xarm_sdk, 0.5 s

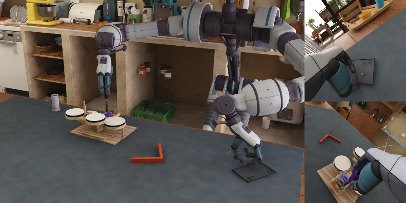R 626 -456 955, -2 -1 -100, 94 34 -2, 25, tips 22 36 152, 33 81 154, 9 82 153. L 725 268 787, 4 2 -100, -6 -100 -2, 0, tips 24 -45 133, 27 -72 136, 8 -54 93. Base. Camera 2017 472 1547, -84 -41 -37, -44 90 0
right.set_servo_cartesian([626.4, -456.4, 955.3, -179.0, 0.1, 110.0])
right.set_gripper_position(177)
right.move_thumb(21.7, 36.1, 152.4)
right.move_index(33.3, 80.7, 154.3)
right.move_middle(9.0, 81.7, 153.4)
left.set_servo_cartesian([725.3, 267.7, 787.3, -178.6, -1.9, -3.8])
left.set_gripper_position(0)
left.move_thumb(23.8, -44.7, 133.4)
left.move_index(27.1, -71.8, 135.6)
left.move_middle(8.1, -54.1, 92.8)
base.move(0.0, 0.0, 0.0)

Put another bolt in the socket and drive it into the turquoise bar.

right.set_servo_cartesian([628.3, -454.1, 958.5, -179.2, -0.4, 110.0])
right.set_gripper_position(72)
right.move_thumb(23.6, 65.0, 142.4)
right.move_index(31.5, 69.9, 151.3)
right.move_middle(8.3, 65.8, 146.5)
left.set_servo_cartesian([725.2, 267.8, 787.4, -178.6, -1.9, -3.8])
left.move_index(26.8, -72.2, 135.8)
left.move_middle(8.0, -54.1, 92.9)
base.move(0.2, 0.0, 0.0)
